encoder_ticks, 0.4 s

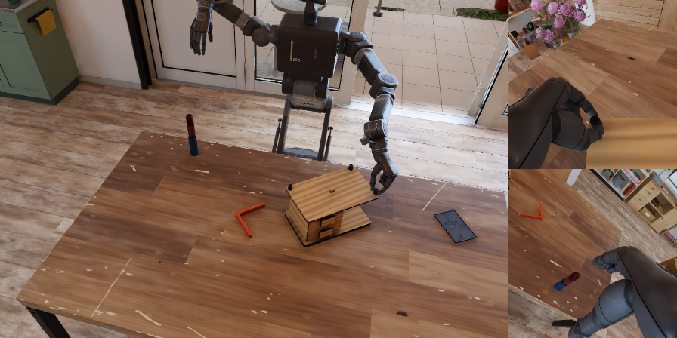R joints 16 117 21 106 113 -78 25, 368 -387 1246, 0 0 -100, 100 0 0, 96, tips 15 -12 123, 21 106 124, 4 106 125, -13 107 122, -28 104 102. L joints 86 30 -77 38 49 -58 84, 754 396 956, 36 -21 -91, -50 -86 0, 4, tips 16 -34 124, 16 -61 125, 7 -44 67, -10 -42 59, -21 -41 54. Torso joints 280. Base. Camera 1896 239 2065, -70 -19 -69, -26 97 -1
2226,3385,2291,3258,3332,1160,2331,96,15,-12,123,21,106,124,4,106,125,-13,107,122,-28,104,102,3024,2391,1170,2479,2609,1393,3000,4,16,-34,124,16,-61,125,7,-44,67,-10,-42,59,-21,-41,54,280,0,0,2048

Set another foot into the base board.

2226,3385,2291,3257,3332,1160,2331,96,15,-12,123,21,106,124,4,106,125,-13,107,122,-28,104,102,3022,2390,1170,2479,2608,1394,3001,0,16,-39,122,16,-56,124,7,-44,67,-10,-42,59,-20,-40,54,280,0,0,2048
